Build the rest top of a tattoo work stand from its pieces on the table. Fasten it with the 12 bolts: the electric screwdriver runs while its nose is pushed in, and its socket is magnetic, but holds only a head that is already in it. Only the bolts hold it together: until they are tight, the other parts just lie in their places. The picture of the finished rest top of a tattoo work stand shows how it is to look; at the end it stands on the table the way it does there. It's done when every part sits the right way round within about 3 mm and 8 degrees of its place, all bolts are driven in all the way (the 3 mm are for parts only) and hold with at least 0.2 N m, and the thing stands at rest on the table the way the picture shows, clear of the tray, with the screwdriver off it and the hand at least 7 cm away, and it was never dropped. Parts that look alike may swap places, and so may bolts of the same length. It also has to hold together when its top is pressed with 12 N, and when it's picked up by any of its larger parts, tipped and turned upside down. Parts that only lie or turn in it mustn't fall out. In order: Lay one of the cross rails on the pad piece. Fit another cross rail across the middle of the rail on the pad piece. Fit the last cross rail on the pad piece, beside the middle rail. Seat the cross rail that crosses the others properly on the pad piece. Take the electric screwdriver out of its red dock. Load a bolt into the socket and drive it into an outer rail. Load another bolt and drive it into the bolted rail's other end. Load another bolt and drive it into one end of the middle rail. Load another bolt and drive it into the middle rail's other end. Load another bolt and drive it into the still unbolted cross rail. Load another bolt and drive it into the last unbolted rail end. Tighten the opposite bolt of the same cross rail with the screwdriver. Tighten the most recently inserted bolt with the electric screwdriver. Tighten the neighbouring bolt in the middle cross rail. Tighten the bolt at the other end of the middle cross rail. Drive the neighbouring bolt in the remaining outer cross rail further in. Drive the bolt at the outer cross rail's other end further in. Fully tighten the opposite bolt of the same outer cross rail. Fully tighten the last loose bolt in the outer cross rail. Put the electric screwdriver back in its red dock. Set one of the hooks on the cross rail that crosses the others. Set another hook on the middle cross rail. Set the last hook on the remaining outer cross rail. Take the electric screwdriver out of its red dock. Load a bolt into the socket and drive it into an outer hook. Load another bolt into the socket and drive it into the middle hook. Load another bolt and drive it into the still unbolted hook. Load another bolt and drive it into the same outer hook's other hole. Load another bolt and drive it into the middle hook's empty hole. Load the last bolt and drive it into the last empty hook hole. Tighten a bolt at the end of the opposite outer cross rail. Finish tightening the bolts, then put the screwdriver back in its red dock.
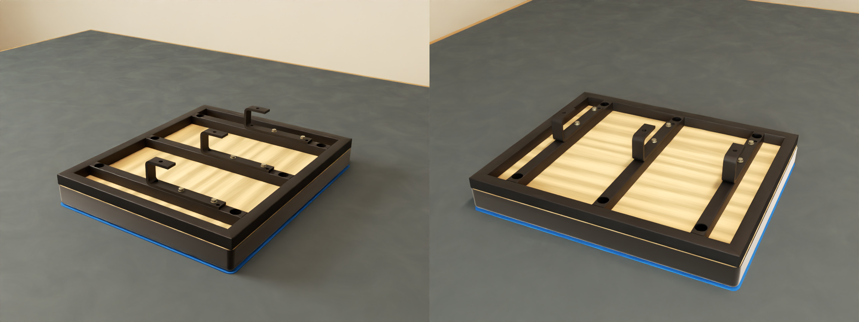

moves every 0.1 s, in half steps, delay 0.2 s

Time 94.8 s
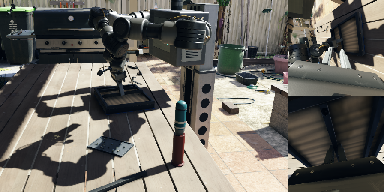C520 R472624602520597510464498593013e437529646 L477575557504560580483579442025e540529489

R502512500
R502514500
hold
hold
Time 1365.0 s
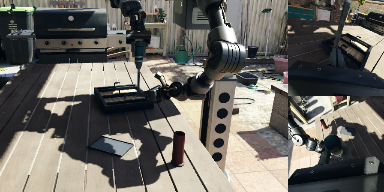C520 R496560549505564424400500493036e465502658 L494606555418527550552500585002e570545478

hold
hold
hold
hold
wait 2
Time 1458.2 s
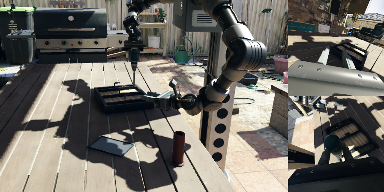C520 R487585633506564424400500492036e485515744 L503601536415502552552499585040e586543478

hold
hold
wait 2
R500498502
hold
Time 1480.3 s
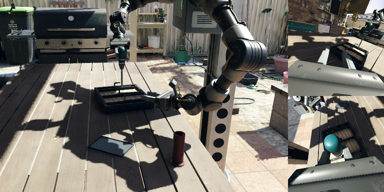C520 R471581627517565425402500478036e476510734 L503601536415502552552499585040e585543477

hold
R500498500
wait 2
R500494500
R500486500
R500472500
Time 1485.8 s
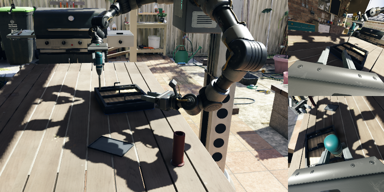C520 R440587616517564425402500478036e466512712 L503601536415502552552499585040e585543477

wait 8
R500496500500496500500
R500492502500488500500
R500492500500488500500
R500492500
R502494500500498500500
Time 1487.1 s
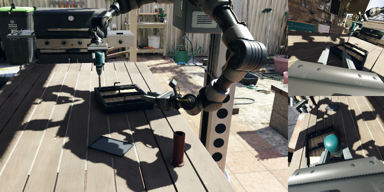C520 R440587616520564426404500474036e465511711 L502601536415502552552499585040e585543477

hold
hold
hold
R500506500
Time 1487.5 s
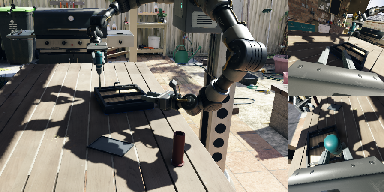C520 R441586616521564426404500472036e465510710 L503601536415502552552499585040e585543477

R500516500
R500510500500502500500
R500494500
R500488500500504500500
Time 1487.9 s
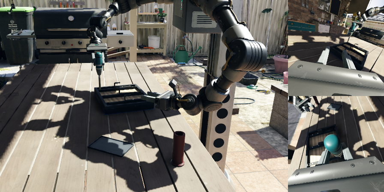C520 R440587616521564426404500472036e465511710 L503601536415502552552499585040e585543477

R498502500500500500500
hold
hold
hold
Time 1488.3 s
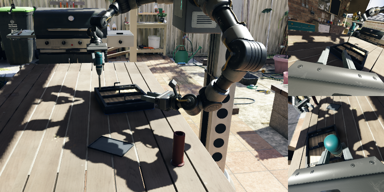C520 R440587616521564426404501473036e465511710 L502601536415502552552499585040e585543477

hold
hold
R500500500
R500496500500498500500
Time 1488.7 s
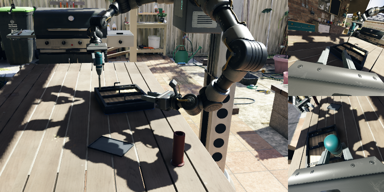C520 R440587616521564426404500472036e465511710 L503601536415502552552499585040e585543477

R500492500
hold
hold
hold
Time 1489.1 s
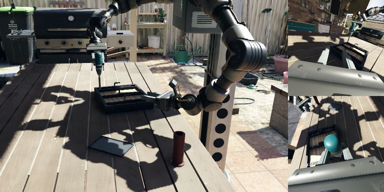C520 R440587616522564427404501472036e465511709 L502601536415502552552499585040e585543477

hold
hold
hold
hold
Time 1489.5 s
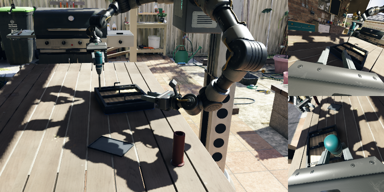C520 R440586616522564427404500472036e465510710 L503601536415502552552499585040e585543477

R502502502
R502514502
R500516502
R500500500500502500500
R500490500
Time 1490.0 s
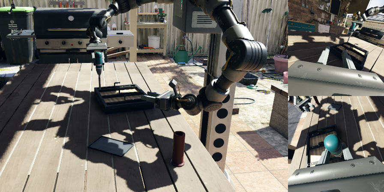C520 R440587616522564427404500472036e465511709 L503601536415502552552499585040e585543477

R498500500500500500500
hold
hold
hold
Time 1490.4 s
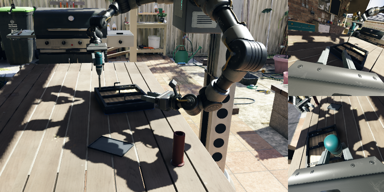C520 R440587616523564427404501471036e465511709 L502601536415502552552499585040e585543477

hold
hold
R500500500
R500494500
R500490500500502500500
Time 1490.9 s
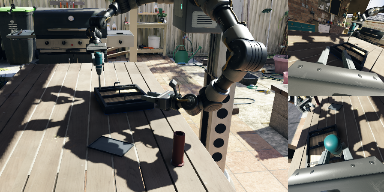C520 R440587616523564427404501471036e465511709 L503601536415502552552499585040e585543477

hold
R500490500
hold
hold
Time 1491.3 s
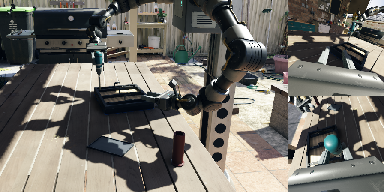C520 R440586616522564427404501472036e465510710 L502601536415502552552499585040e585543477

hold
hold
hold
hold
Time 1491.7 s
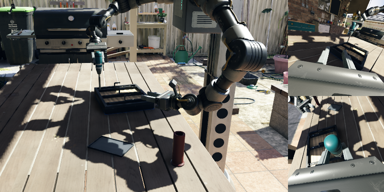C520 R440586616522564427404501472036e465510710 L502601536415502552552499585040e585543477

hold
R500508502
R500520502500502500500
R500512502
R500492500
R500500500500500500500
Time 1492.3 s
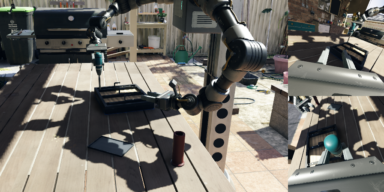C520 R440587616522564426404501472036e465511709 L503601536415502552552499585040e585543477

hold
hold
hold
hold
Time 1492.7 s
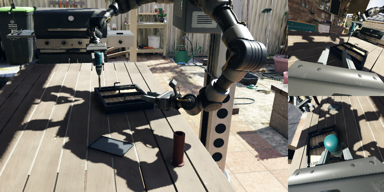C520 R440587616522564426404501472036e465511709 L503601536415502552552499585040e585543477

hold
R500496500
R500486500500502500500
R500480500
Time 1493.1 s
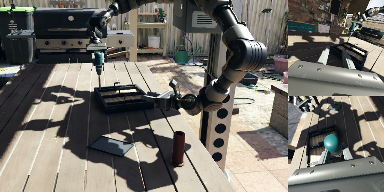C520 R440587616522564426404501472036e465511710 L503601536415502552552499585040e585543477

hold
hold
hold
hold
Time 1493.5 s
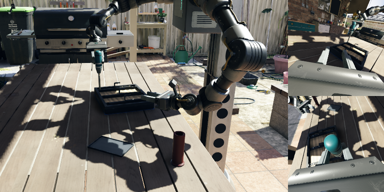C520 R440585616521564426404501473036e465510710 L503601536415502552552499585040e585543477

hold
hold
hold
hold
hold
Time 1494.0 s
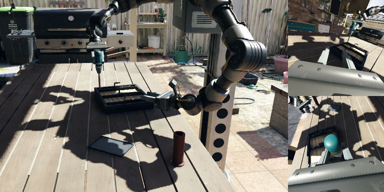C520 R440585616521564426404501473036e465510711 L502601536415502552552499585040e585543477

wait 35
R500496502
R500490502
R500480500
R500464500
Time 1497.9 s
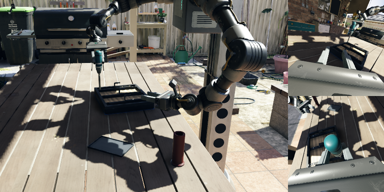C520 R440585616521564426404501473036e465510711 L503601536415502552552499585040e585543477

R502450498
R505438489
R512440475
R523456445
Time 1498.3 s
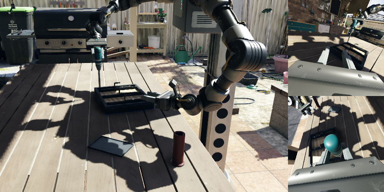C520 R440577616521564426404501473036e465505712 L502601536415502552552499585040e585543477

R532476418
R536492402
R535504406500500502500
R527518429
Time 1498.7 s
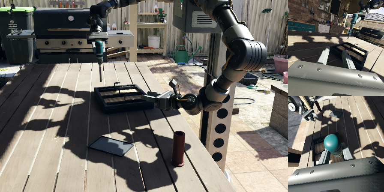C520 R444570607521564426404501473036e463503708 L503601536415502552552500585040e585543477

R517530454
R506540481
R502546496
R500536502
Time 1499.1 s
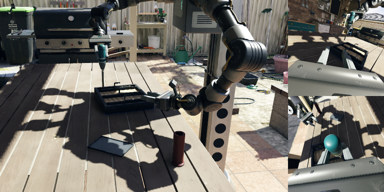C520 R449573592521565427404500472036e462506697 L503601536415502552552499585040e585543477

R502524502
R500508500
hold
R500498502
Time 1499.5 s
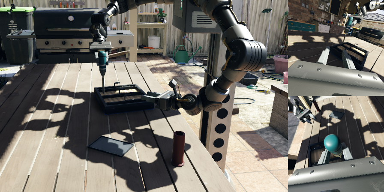C520 R449581591521565427404500473036e462512695 L502601536415502552552499585040e585543477

hold
hold
hold
hold
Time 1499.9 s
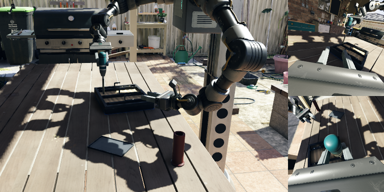C520 R449582591521565427404500473036e462512695 L503601536415502552552499585040e585543477

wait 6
R500500500
R502506500
R502512500
R502512502
R500508502
R500506502
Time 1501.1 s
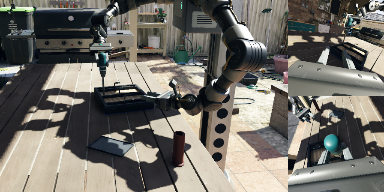C520 R450583591521565427404500473036e462513694 L503601536415502552552499585040e585543477

R500506500
hold
hold
hold
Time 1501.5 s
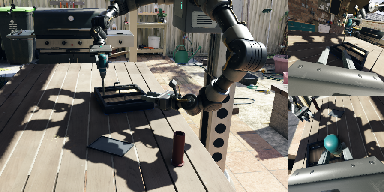C520 R450585591521565427404500473036e463514694 L503601536415502552552499585040e585543477

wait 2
R502498502
R502506502
R500514502
R500512500
hold
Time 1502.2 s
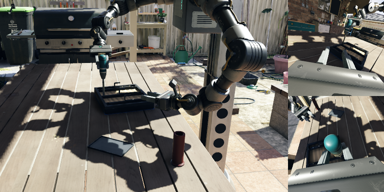C520 R450586591521564426404500473036e463515694 L503601536415502552552499585040e585543477

hold
hold
hold
hold
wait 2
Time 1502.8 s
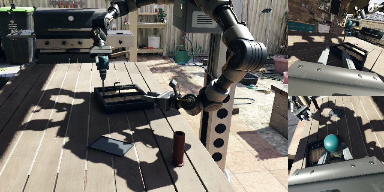C520 R450587591521564426404500473036e463515694 L503601536415502552552499585040e585543477

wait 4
R500502502500496500500
R502500502500488500500
R502498500500486500500
hold
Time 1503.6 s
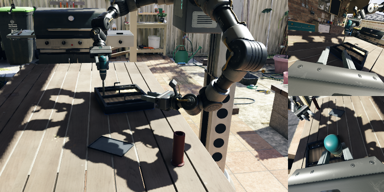C520 R450586591522564427404500471036e463515693 L503601536415502552552499585040e585543477

hold
hold
hold
hold
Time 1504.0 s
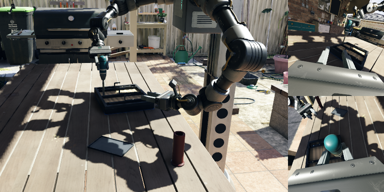C520 R450586591526565428406500466036e462513691 L503601536415502552552499585040e585543477

R500502500
R500514500
R500516500
R500504500500502500500
R500490500
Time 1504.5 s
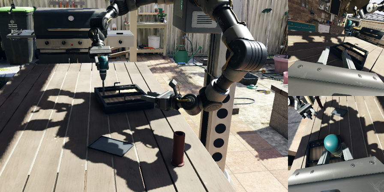C520 R450587591526564428406500466036e462514691 L503601536415502552552499585040e585543477

hold
R500494502500502498500
R500494502
R502494502500502500500
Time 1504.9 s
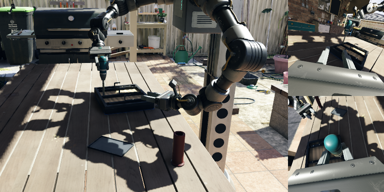C520 R450587591525565428406500467036e462514691 L502601536415502552552499585040e585543477

hold
hold
hold
R500498502
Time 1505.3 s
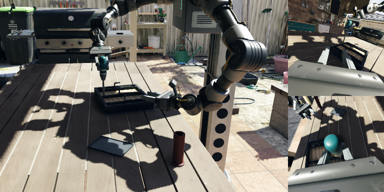C520 R450587591524565428405500468036e462514692 L502601536415502552552499585040e585543477

R500508502
R500514502500502500500
R502504502
R500492502500502500500
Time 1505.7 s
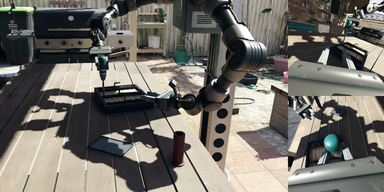C520 R450587591525564428405500468036e462514691 L503601536415502552552499585040e585543477

R498500500500500500500
hold
hold
hold
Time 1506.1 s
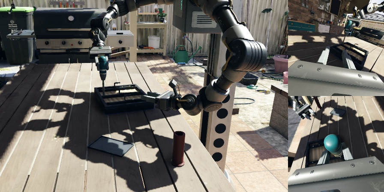C520 R450587591524564428405500468036e463514692 L502601536415502552552499585040e585543477

hold
hold
hold
R500498500500498500500
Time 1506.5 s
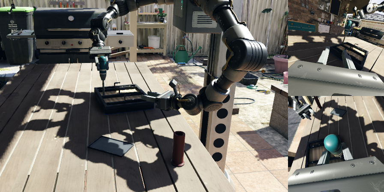C520 R450587591525564428405500468036e463514692 L503601536415502552552499585040e585543477

R500496500500496500500
hold
hold
hold
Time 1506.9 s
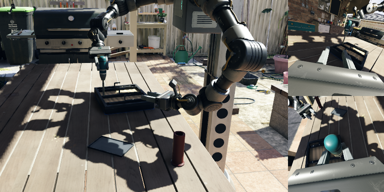C520 R449587591526564428406501466036e462514691 L502601536415502552552499585040e585543477

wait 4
R500498502
R500506502
R500512502
R500504500500502502500
